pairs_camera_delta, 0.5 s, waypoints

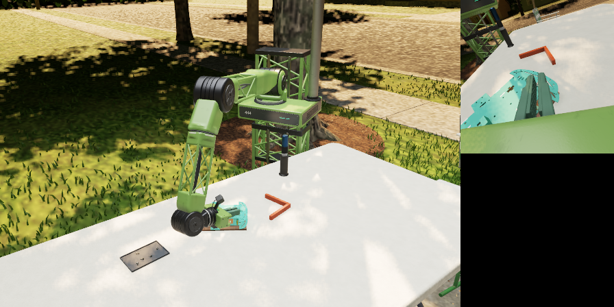R 33 221 1473, 75 -6 66, 64 30 -70, 6. Base. Camera 1641, -2 -91 -41

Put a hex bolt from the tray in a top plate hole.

position x=+0 y=+11 z=+6 grip=-6 | base forward=+0 left=+0 turn_left=+0.0
